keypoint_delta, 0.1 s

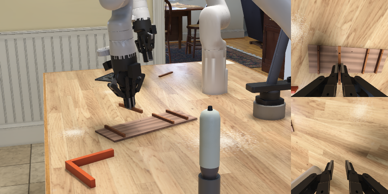R -1 315 1755, 14 95 -27, -47 30 83, 30. L -59 360 1261, 8 99 7, 75 -11 65, 5. Camera 450, -1 27 96, 100 3 0

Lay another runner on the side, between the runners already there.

R519506539501510525490501520 L510516496482504483488500492
